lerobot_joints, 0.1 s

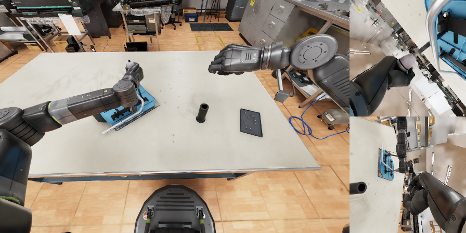R joints 82 60 -55 110 109 -46 -65, 535 -141 1004, 64 32 -70, -15 94 30, 0, tips 18 36 106, 18 59 108, 6 44 74, -10 40 66, -22 39 59. L joints 84 43 -84 107 -4 -71 -4, 663 238 923, 70 71 -9, -70 71 13, 0, tips 35 -62 104, 19 -35 72, 5 -34 71, -9 -29 67, -22 -28 66. Torso joints 180. Base. Camera 157 0 1251, 59 1 -81, 1 -100 0
{"right_j1.pos": 82.3, "right_j2.pos": 59.8, "right_j3.pos": -54.9, "right_j4.pos": 110.3, "right_j5.pos": 108.6, "right_j6.pos": -46.4, "right_j7.pos": -64.5, "right_grip.pos": 0, "right_thumb_x.pos": 17.7, "right_thumb_y.pos": 36.0, "right_thumb_z.pos": 106.4, "right_index_x.pos": 18.3, "right_index_y.pos": 58.8, "right_index_z.pos": 108.2, "right_middle_x.pos": 6.3, "right_middle_y.pos": 43.7, "right_middle_z.pos": 74.0, "right_ring_x.pos": -9.8, "right_ring_y.pos": 40.3, "right_ring_z.pos": 66.0, "right_little_x.pos": -21.6, "right_little_y.pos": 39.5, "right_little_z.pos": 59.2, "left_j1.pos": 83.7, "left_j2.pos": 43.5, "left_j3.pos": -84.3, "left_j4.pos": 106.8, "left_j5.pos": -4.1, "left_j6.pos": -71.2, "left_j7.pos": -4.0, "left_grip.pos": 0, "left_thumb_x.pos": 35.4, "left_thumb_y.pos": -62.0, "left_thumb_z.pos": 103.7, "left_index_x.pos": 19.3, "left_index_y.pos": -35.2, "left_index_z.pos": 71.5, "left_middle_x.pos": 5.0, "left_middle_y.pos": -34.0, "left_middle_z.pos": 71.2, "left_ring_x.pos": -9.1, "left_ring_y.pos": -29.0, "left_ring_z.pos": 66.8, "left_little_x.pos": -21.6, "left_little_y.pos": -28.1, "left_little_z.pos": 65.7, "t1.pos": 179.8, "forward.pos": 0.0, "left.pos": 0.0, "turn_left.pos": 0.0}

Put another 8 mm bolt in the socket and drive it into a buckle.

{"right_j1.pos": 82.3, "right_j2.pos": 59.7, "right_j3.pos": -54.9, "right_j4.pos": 110.3, "right_j5.pos": 108.6, "right_j6.pos": -46.5, "right_j7.pos": -64.5, "right_grip.pos": 0, "right_thumb_x.pos": 18.5, "right_thumb_y.pos": 35.8, "right_thumb_z.pos": 106.4, "right_index_x.pos": 18.3, "right_index_y.pos": 58.2, "right_index_z.pos": 108.2, "right_middle_x.pos": 6.4, "right_middle_y.pos": 43.4, "right_middle_z.pos": 73.9, "right_ring_x.pos": -9.8, "right_ring_y.pos": 40.3, "right_ring_z.pos": 66.1, "right_little_x.pos": -21.4, "right_little_y.pos": 39.5, "right_little_z.pos": 59.2, "left_j1.pos": 83.2, "left_j2.pos": 43.4, "left_j3.pos": -84.6, "left_j4.pos": 106.6, "left_j5.pos": -4.8, "left_j6.pos": -70.9, "left_j7.pos": -3.7, "left_grip.pos": 0, "left_thumb_x.pos": 34.2, "left_thumb_y.pos": -64.9, "left_thumb_z.pos": 101.6, "left_index_x.pos": 21.6, "left_index_y.pos": -45.2, "left_index_z.pos": 54.5, "left_middle_x.pos": 5.4, "left_middle_y.pos": -44.9, "left_middle_z.pos": 55.6, "left_ring_x.pos": -10.6, "left_ring_y.pos": -42.8, "left_ring_z.pos": 51.9, "left_little_x.pos": -23.0, "left_little_y.pos": -40.3, "left_little_z.pos": 46.8, "t1.pos": 179.6, "forward.pos": -0.1, "left.pos": 0.1, "turn_left.pos": 0.0}
